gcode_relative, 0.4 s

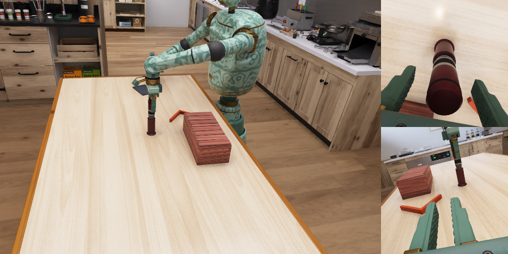R 478 -117 910, 9 100 0, 100 -9 0, 18. L 582 353 918, 1 0 -100, 0 -100 0, 73. Base. Camera 793 1639 1575, -27 -82 -51, -96 27 7

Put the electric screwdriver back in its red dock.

T2 G91 G1 X0.1 Y0.5 Z71.1 A0.0 B0.0 C0.0 S80.5
